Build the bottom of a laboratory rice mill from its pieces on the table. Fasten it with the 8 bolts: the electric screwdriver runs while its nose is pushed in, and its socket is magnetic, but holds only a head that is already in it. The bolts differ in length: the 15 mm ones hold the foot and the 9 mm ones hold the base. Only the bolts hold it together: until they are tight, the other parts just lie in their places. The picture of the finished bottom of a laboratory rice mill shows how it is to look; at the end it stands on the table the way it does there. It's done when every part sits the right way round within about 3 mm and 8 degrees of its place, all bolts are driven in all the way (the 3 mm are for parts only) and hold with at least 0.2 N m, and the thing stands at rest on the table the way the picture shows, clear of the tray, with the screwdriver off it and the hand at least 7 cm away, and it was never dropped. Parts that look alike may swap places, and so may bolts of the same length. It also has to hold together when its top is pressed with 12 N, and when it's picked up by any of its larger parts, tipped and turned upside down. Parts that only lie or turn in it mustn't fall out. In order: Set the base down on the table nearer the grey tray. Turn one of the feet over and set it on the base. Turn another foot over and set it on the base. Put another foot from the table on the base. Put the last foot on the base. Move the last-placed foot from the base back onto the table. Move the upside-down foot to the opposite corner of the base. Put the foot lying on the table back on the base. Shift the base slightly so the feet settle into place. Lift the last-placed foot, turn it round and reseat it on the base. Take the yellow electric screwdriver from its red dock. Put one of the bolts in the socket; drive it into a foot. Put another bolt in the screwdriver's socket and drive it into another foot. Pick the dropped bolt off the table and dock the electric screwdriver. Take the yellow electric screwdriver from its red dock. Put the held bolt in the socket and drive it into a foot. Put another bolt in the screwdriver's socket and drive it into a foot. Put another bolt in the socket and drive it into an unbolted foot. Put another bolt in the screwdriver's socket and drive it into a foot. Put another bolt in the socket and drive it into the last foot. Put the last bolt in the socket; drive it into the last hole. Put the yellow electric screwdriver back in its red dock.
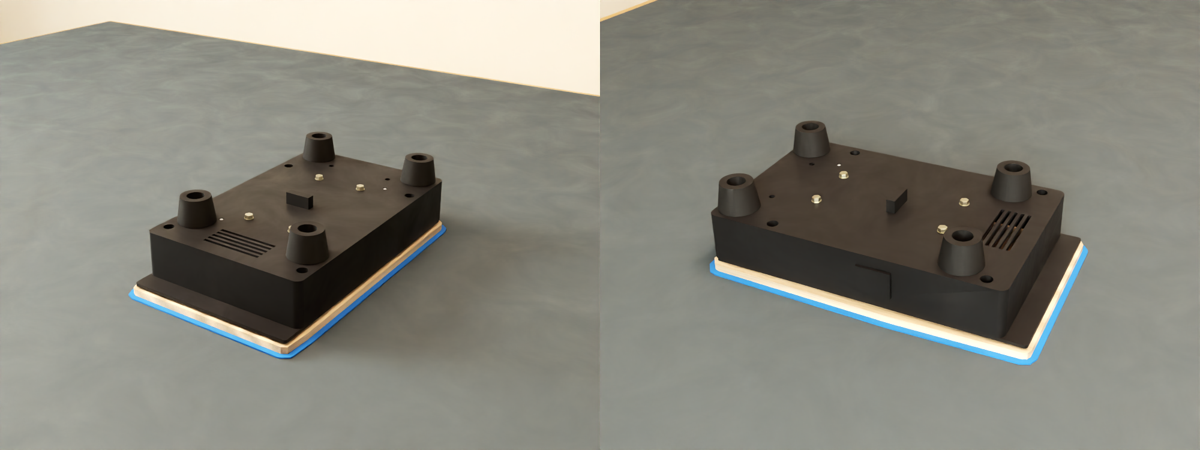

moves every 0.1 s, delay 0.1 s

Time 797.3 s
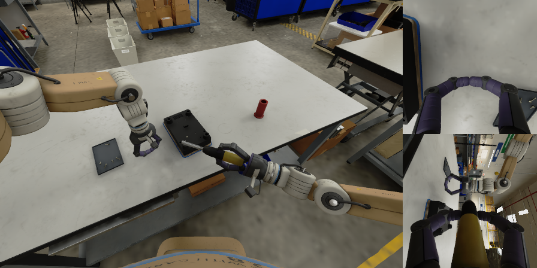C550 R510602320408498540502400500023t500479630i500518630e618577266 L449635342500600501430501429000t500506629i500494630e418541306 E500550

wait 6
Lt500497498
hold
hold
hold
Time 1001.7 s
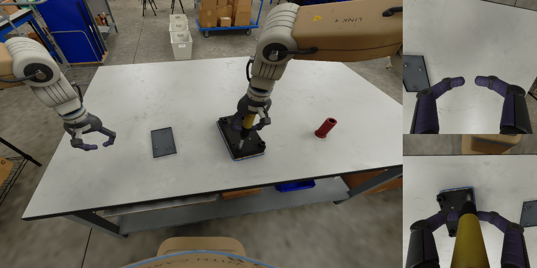C550 R536601341498600501400498493023t500478629i500518630e573514302 L413614334501600500406501467017t500517630i500484631e386525292 E500550

hold
hold
hold
R502506498
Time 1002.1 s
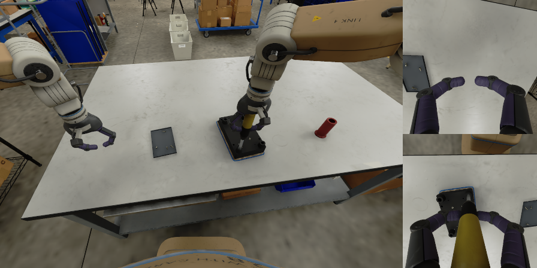C550 R536601341498600501400498493023t500478629i500518630e573514302 L413614334501600500406501467017t500517630i500484631e386525293 E500550

hold
hold
hold
R501506497
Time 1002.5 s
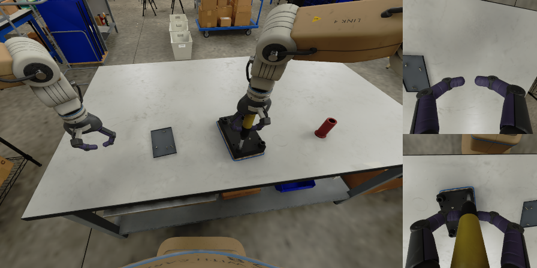C550 R536601341498600501400498493023t500478629i500518630e573514302 L413614334501600500406501467017t500517630i500484631e386525293 E500550

hold
hold
hold
hold
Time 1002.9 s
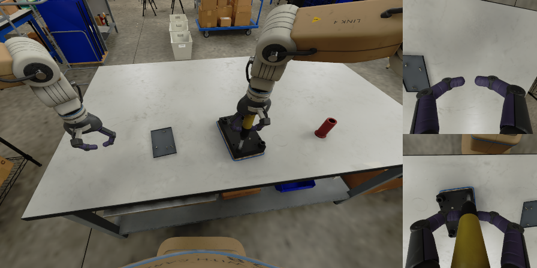C550 R536601341498600501400498493023t500478629i500518630e573514302 L413614334501600500406501467017t500517630i500484631e386525293 E500550

R501506498
hold
Rt500519490
hold
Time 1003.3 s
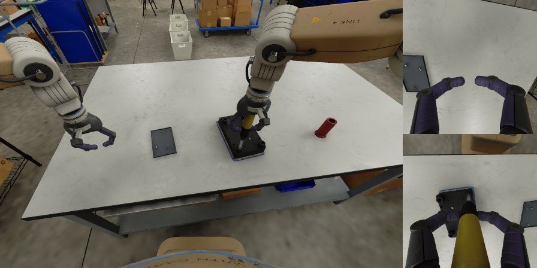C550 R536602341498600501400498493023t500478629i500518630e573514302 L413614334501600500406501467017t500517630i500484631e386525293 E500550

R502506498
hold
hold
hold
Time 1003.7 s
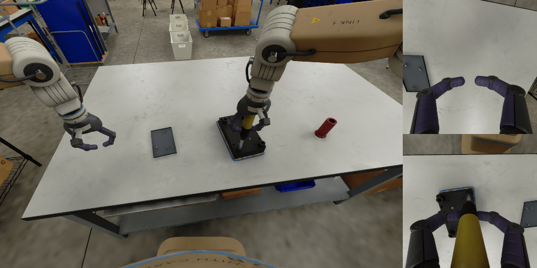C550 R536602341498600501400498493023t500478629i500518630e573514302 L413614334501600500406501467017t500517630i500484631e386525293 E500550

hold
R501506497
hold
hold
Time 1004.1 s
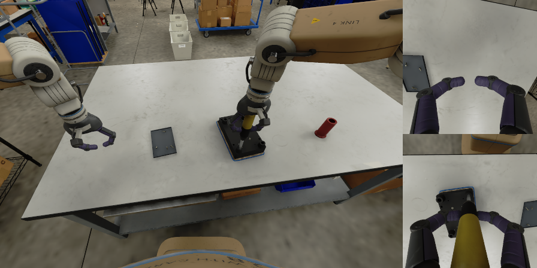C550 R536602341498600501400498493023t500478629i500518630e573514302 L413614334501600500406501467017t500517630i500484631e386525292 E500550

R502506498
hold
hold
R501506498
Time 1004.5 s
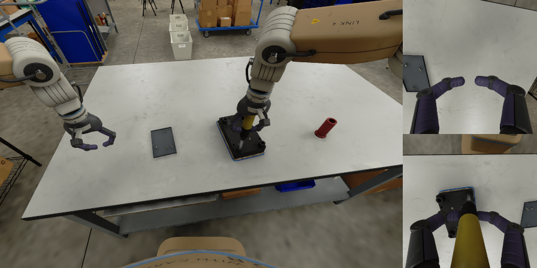C550 R536602341498600501400498493023t500478629i500518630e573515302 L413614334501600500406501467017t500517630i500484631e386525292 E500550

hold
Ri500471481
hold
hold
